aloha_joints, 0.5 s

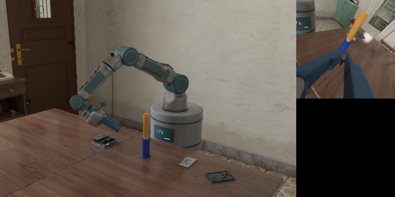R joints 21 56 77 37 97 20, 555 -40 909, -38 78 -50, 85 51 15, 12. Torso joints 142. Base. Camera 1752 979 1505, -79 -55 -27, -57 82 1
[0.361, 0.976, 1.346, 0.648, 1.694, 0.354, 0.14, 0.142, 0.000, 0.000, 0.000]

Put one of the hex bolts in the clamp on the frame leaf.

[0.612, 1.058, 1.325, 0.746, 1.780, 0.427, 0.09, 0.142, 0.000, 0.000, 0.000]
